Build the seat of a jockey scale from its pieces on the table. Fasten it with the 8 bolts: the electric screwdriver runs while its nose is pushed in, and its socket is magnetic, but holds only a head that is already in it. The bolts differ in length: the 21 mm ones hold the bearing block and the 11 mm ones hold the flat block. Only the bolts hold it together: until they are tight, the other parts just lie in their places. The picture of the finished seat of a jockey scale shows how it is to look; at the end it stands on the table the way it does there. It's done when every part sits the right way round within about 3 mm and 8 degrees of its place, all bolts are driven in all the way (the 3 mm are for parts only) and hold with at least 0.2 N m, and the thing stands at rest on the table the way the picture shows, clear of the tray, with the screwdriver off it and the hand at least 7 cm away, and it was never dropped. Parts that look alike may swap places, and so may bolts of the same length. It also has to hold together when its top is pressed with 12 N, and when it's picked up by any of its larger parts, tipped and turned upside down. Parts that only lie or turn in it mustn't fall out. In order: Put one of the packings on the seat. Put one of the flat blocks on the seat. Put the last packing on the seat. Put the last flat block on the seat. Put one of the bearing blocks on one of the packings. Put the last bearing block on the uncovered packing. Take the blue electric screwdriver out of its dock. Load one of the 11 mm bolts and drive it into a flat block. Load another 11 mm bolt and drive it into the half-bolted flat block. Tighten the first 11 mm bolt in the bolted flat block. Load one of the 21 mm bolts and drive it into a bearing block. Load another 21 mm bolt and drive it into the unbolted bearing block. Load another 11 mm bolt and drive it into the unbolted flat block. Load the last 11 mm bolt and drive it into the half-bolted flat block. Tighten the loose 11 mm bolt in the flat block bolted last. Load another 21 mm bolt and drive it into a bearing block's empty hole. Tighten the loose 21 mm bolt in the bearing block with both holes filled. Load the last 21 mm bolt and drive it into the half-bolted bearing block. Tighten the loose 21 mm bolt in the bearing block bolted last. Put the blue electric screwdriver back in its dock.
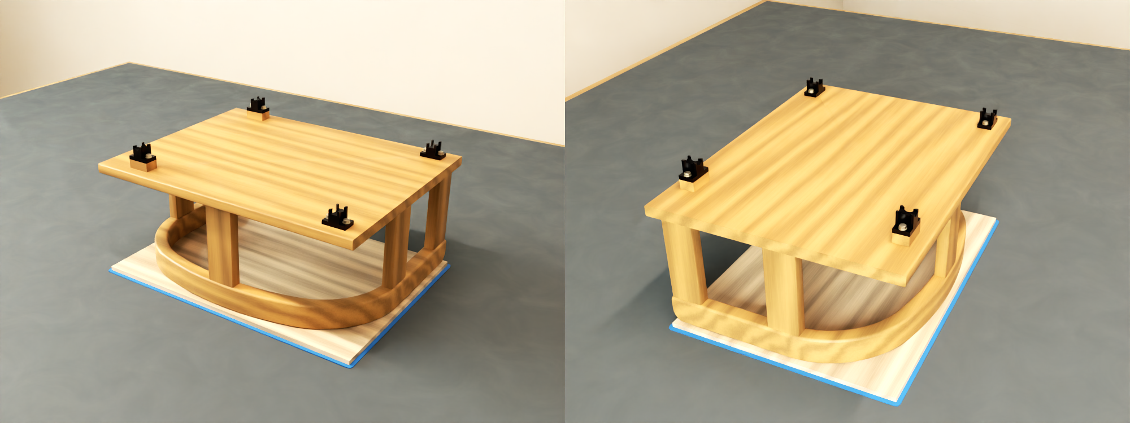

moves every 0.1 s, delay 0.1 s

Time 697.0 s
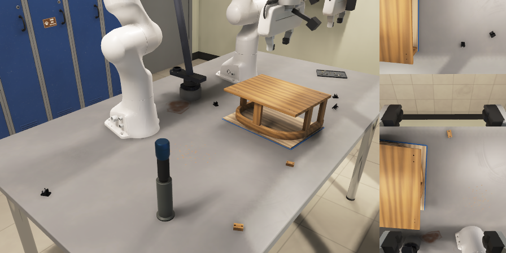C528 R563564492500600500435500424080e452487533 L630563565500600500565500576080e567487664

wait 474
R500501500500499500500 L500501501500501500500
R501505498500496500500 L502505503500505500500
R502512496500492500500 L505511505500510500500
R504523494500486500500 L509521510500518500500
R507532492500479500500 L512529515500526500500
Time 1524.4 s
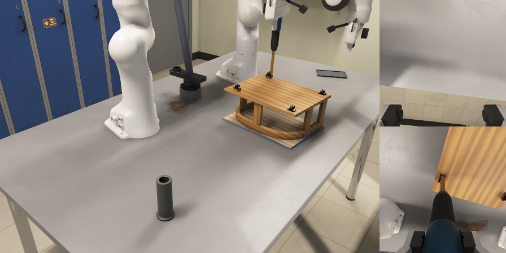C528 R581569578502600498450500413034e470490537 L670598607500600500551500586080e579488657

hold
hold
hold
R499504500
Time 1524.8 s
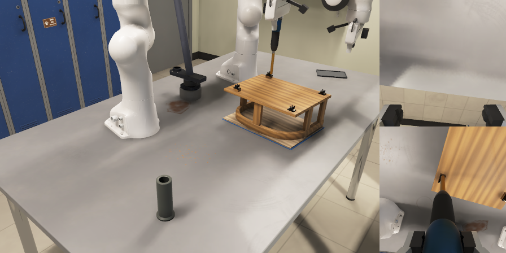C528 R581569578502600498450500413034e470490537 L670598607500600500551500586080e579488657

hold
hold
R500503500
hold
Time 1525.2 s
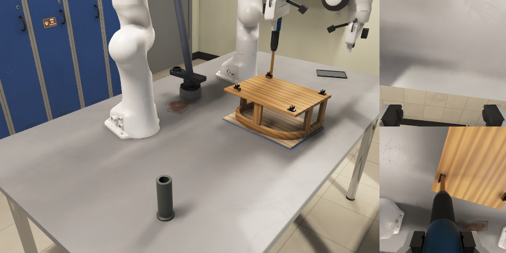C528 R581570578503600498450500413034e470490537 L670598607500600500551500586080e579488657

hold
hold
R500504500
hold
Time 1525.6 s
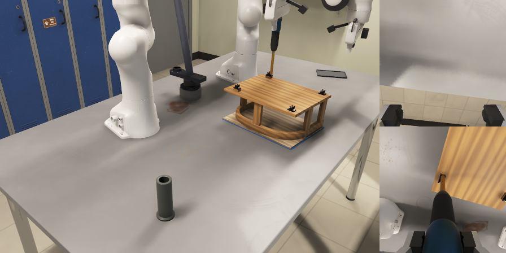C528 R581570578503600498450500413034e470490537 L670598607500600500551500586080e579488657

hold
hold
hold
hold
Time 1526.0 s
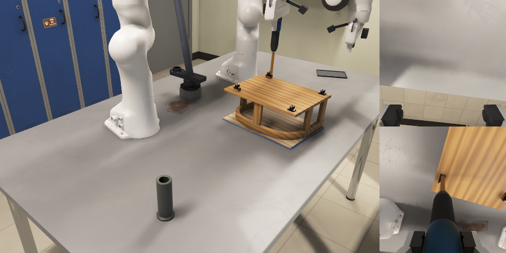C528 R581570578503600498450500413034e470490537 L670598607500600500551500586080e579488657

hold
R500504500
hold
hold
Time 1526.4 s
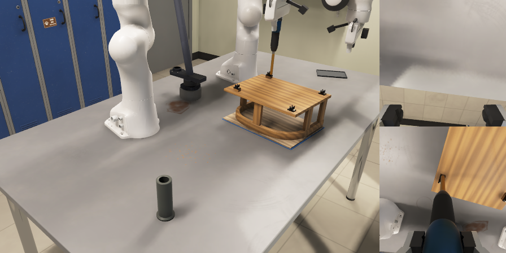C528 R581570578502600498450500413034e470490537 L670598607500600500551500586080e579488657

hold
hold
hold
hold
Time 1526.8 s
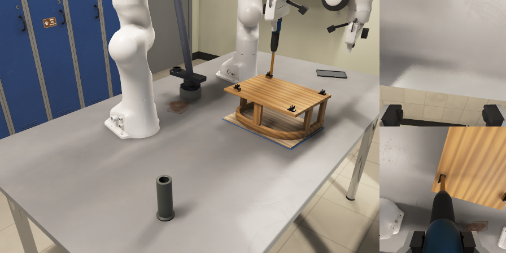C528 R581570578502600498450500413034e470490537 L670598607500600500551500586080e579488657

hold
hold
hold
hold
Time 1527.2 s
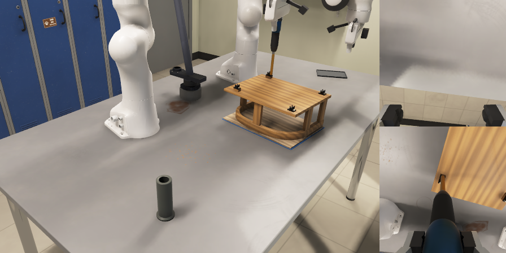C528 R581570578502600498450500413034e470490537 L670598607500600500551500586080e579488657

hold
hold
hold
hold
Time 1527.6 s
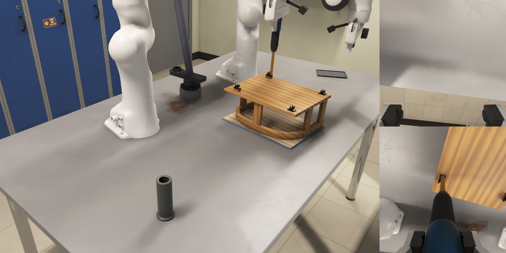C528 R581570578502600498450500413034e470490537 L670598607500600500551500586080e579488657

hold
hold
hold
hold
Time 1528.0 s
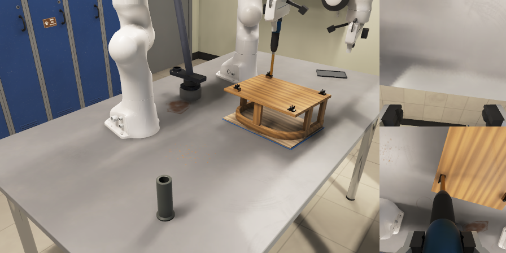C528 R581570578502600498450500413034e470490537 L670598607500600500551500586080e579488657

hold
hold
hold
hold
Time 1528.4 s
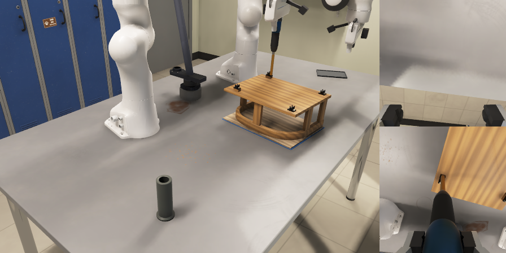C528 R581570578503600498450500413034e470490537 L670598607500600500551500586080e579488657

hold
hold
hold
hold
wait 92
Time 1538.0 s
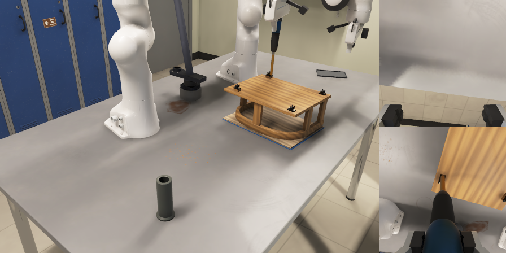C528 R581570578503600498450500413034e470490537 L670598607500600500551500586080e579488657

hold
hold
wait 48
R500503500
R500504500
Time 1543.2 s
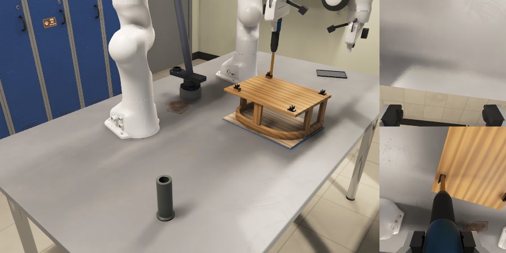C528 R581570578503600498450500413034e470490537 L670598607500600500551500586080e579488657

R499505500
R499505500
hold
R500504500
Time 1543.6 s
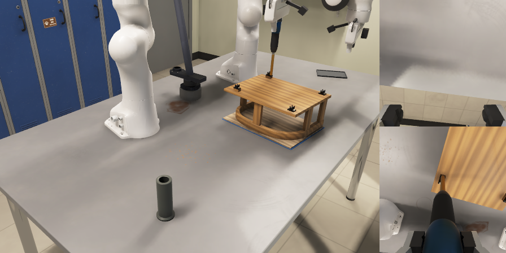C528 R581571578503600498450500413034e470490537 L670598607500600500551500586080e579488657

hold
hold
hold
hold
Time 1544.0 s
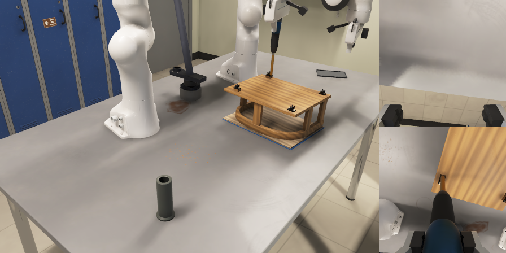C528 R581571578503600498450500413034e471490537 L670598607500600500551500586080e579488657

hold
hold
hold
hold
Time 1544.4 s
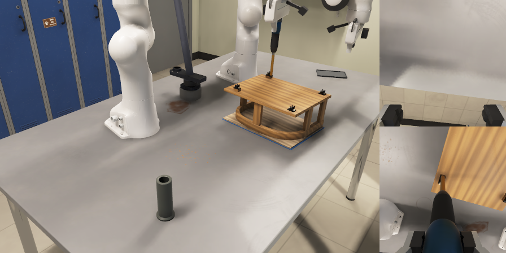C528 R581571578503600498451500413034e471490537 L670598607500600500551500586080e579488657

hold
hold
hold
hold
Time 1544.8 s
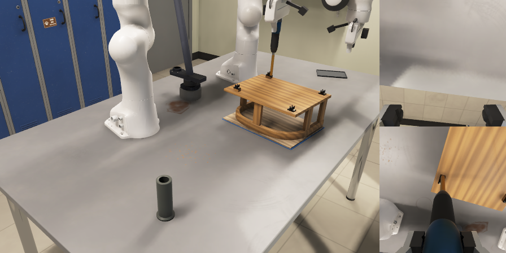C528 R581571578503600498451500413034e471490537 L670598607500600500551500586080e579488657

R500502500
R500500499
R500499499
hold
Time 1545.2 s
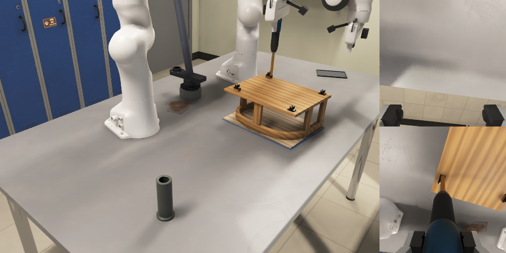C528 R581570578503600499451500413034e471490537 L670598607500600500551500586080e579488657

hold
hold
hold
hold
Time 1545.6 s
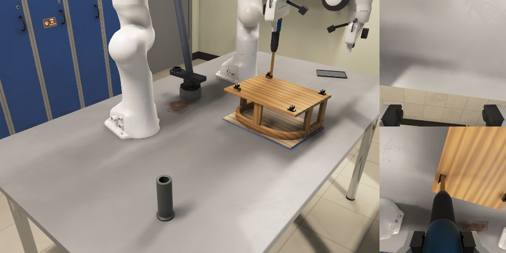C528 R581570578503600499450500413034e470490537 L670598607500600500551500586080e579488657

hold
hold
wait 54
R500502500
R500504500
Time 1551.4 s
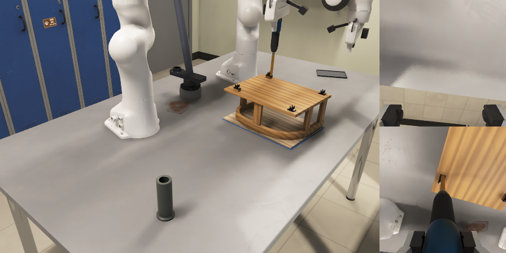C528 R581570578503600499450500413034e470490537 L670598607500600500551500586080e579488657

R500505501
hold
R499501500
R500500499
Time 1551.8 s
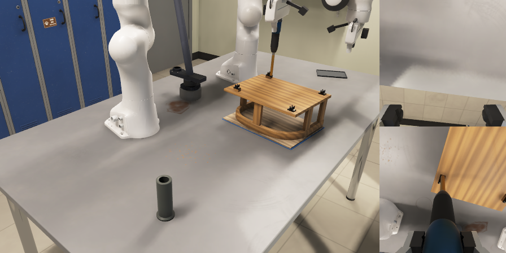C528 R581571578502600498451500413034e471490537 L670598607500600500551500586080e579488657

R500500499
hold
R500501500
R500501500
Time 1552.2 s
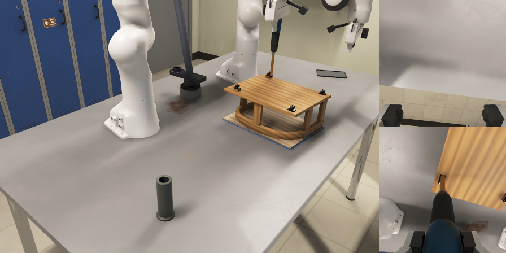C528 R581570578503600499450500413034e470490537 L670598607500600500551500586080e579488657

hold
hold
hold
hold
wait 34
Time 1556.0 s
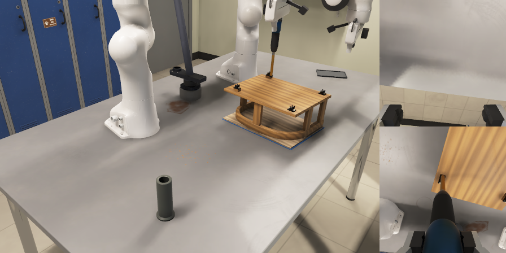C528 R581570578503600499450500413034e470490537 L670598607500600500551500586080e579488657

hold
hold
hold
hold
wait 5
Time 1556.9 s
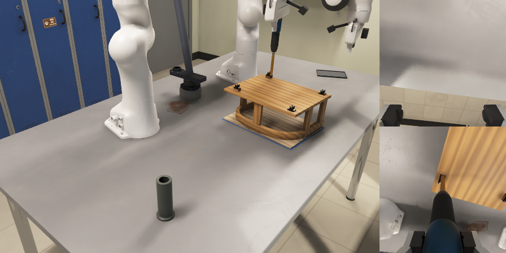C528 R581570578503600499450500413034e470490537 L670598607500600500551500586080e579488657

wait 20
R500500500
R500498500
R501494499
R501488499
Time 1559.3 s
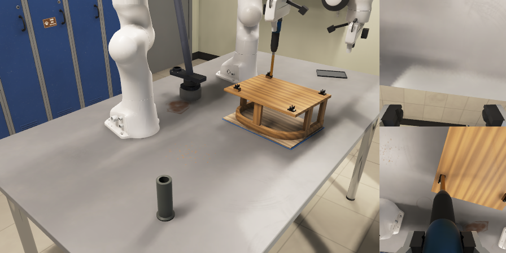C528 R581570578503600499450500413034e470490537 L670598607500600500551500586080e579488657

R499484501
R496487505
R493492509
R491497511
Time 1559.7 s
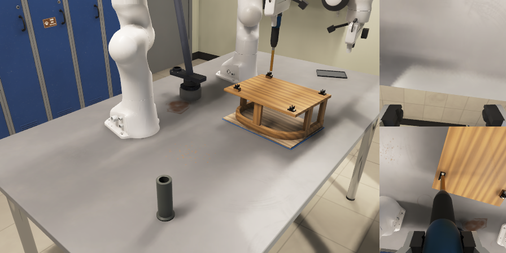C528 R580565579503600498450500413034e469489538 L670598607500600500551500586080e579488657

R492502508
R497507503
R500508500
R500506500
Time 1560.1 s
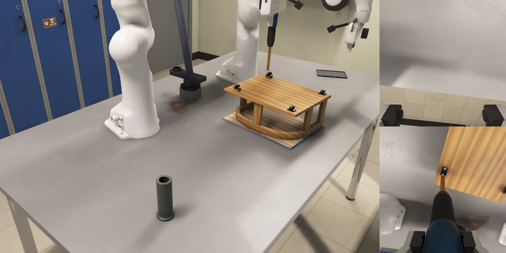C528 R578567582503600498450500413034e467489538 L670598607500600500551500586080e579488657

hold
hold
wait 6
R501500499
hold
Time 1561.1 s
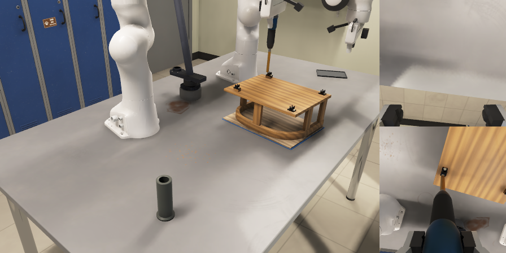C528 R578568582503600498450500413034e468489538 L670598607500600500551500586080e579488657

R501501499
hold
R500501500
R500501500
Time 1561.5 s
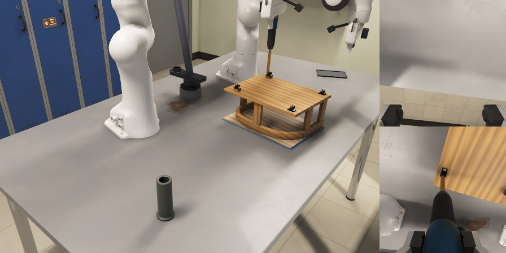C528 R578569581503600498450500413034e468489538 L670598607500600500551500586080e579488657

R500501500
R500501500
hold
hold
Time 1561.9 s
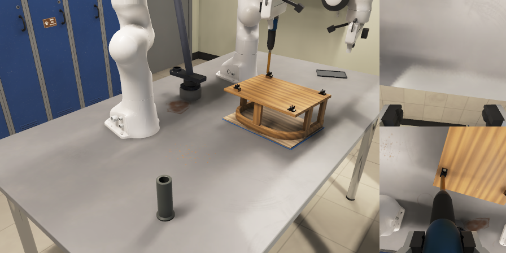C528 R578569581503600498450500413034e468489538 L670598607500600500551500586080e579488657

hold
hold
hold
hold
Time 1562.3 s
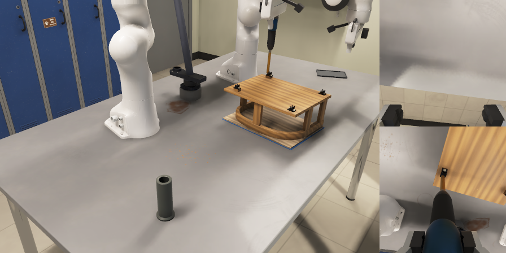C528 R578569581503600498450500413034e468489538 L670598607500600500551500586080e579488657

hold
hold
hold
hold
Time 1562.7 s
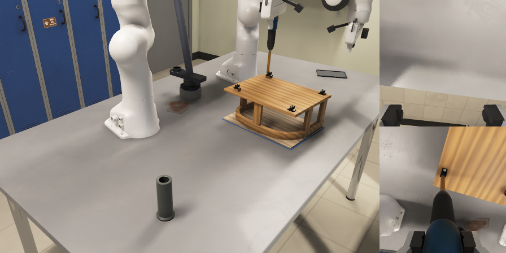C528 R578569581503600498450500413034e468489538 L670598607500600500551500586080e579488657

hold
hold
hold
hold
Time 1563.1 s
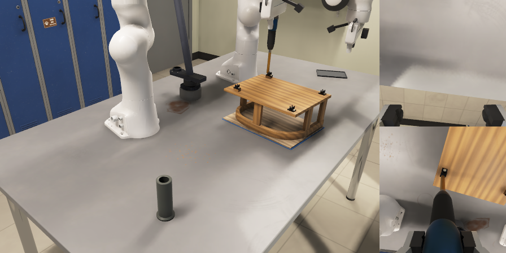C528 R578569581503600498450500413034e468489538 L670598607500600500551500586080e579488657

hold
hold
hold
hold
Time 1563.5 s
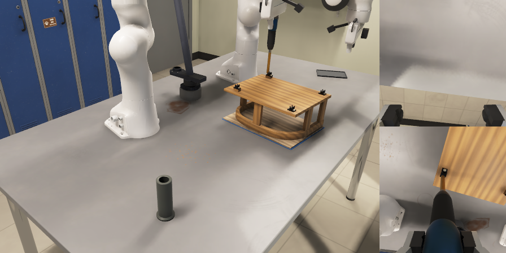C528 R578569581503600498450500413034e468489538 L670598607500600500551500586080e579488657

hold
hold
hold
hold
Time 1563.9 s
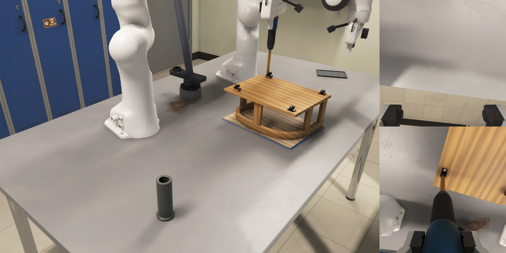C528 R578569581503600498450500413034e468489538 L670598607500600500551500586080e579488657

hold
hold
hold
hold
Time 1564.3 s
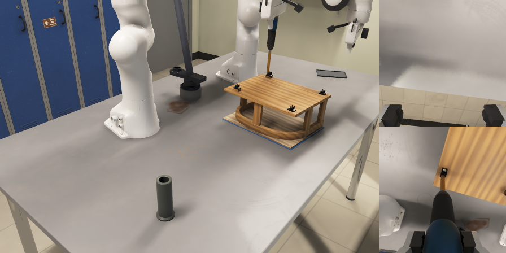C528 R578569581503600498450500413034e468489538 L670598607500600500551500586080e579488657

hold
hold
hold
hold
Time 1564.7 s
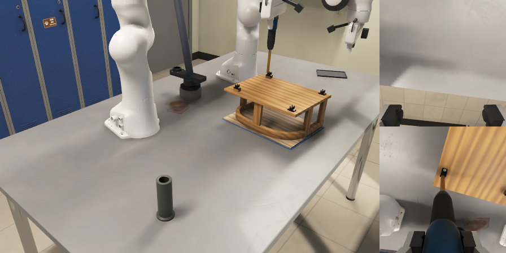C528 R578569581503600498450500413034e468489538 L670598607500600500551500586080e579488657

hold
hold
hold
hold
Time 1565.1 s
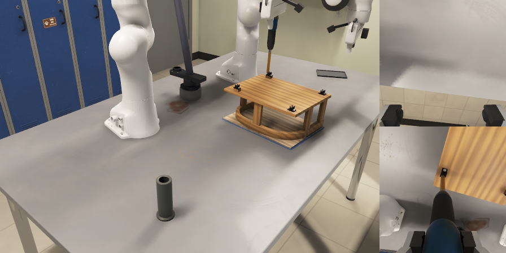C528 R578569581503600498450500413034e468489538 L670598607500600500551500586080e579488657

hold
hold
hold
hold
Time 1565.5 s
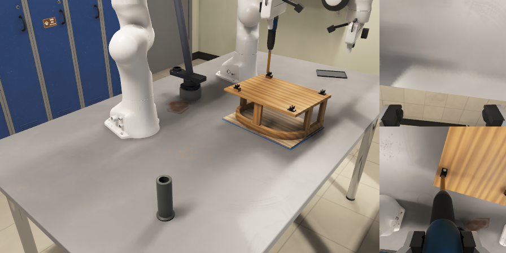C528 R578569581503600498450500413034e468489538 L670598607500600500551500586080e579488657

hold
hold
hold
hold
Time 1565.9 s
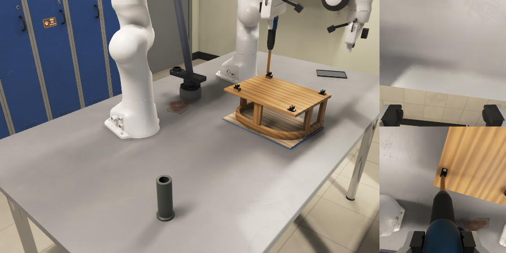C528 R578569581503600498450500413034e468489538 L670598607500600500551500586080e579488657

hold
hold
hold
hold
